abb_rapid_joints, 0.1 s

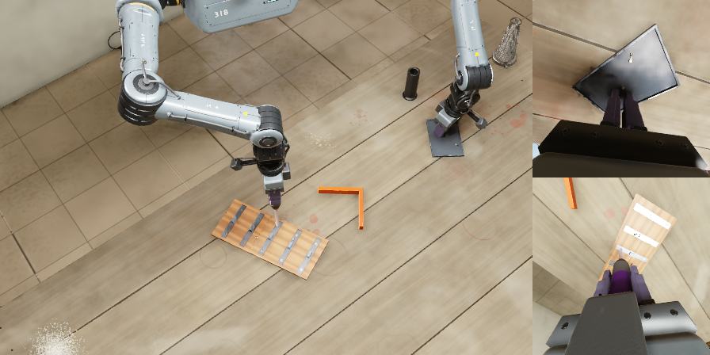R joints 88 16 -112 95 -67 -4 88, 444 -58 179, 0 1 -100, 99 -17 0, 33. L joints 48 72 -94 80 -54 2 -56, 284 523 21, -19 -9 -98, 45 -89 0, 10. Torso joints 679. Base. Camera 1356 -250 1563, -57 11 -81, 28 96 -7
T_ROB_R: MoveAbsJ [87.8,16.2,-112.3,94.8,-66.8,-3.8,88.0], vmax, fine, tool0;
T_ROB_R: g_MoveTo 33.4;
T_ROB_L: MoveAbsJ [47.9,71.6,-94.4,79.9,-54.1,1.7,-56.0], vmax, fine, tool0;
T_ROB_L: g_MoveTo 10.4;
Set_torso [678.6];
Set_base [0.0,0.0,0.0];

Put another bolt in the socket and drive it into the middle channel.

T_ROB_R: MoveAbsJ [87.8,16.1,-112.3,94.5,-66.7,-3.7,87.9], vmax, fine, tool0;
T_ROB_R: g_MoveTo 0.0;
T_ROB_L: MoveAbsJ [47.9,71.6,-94.4,79.9,-54.0,1.7,-55.9], vmax, fine, tool0;
Set_base [0.1,0.0,0.0];
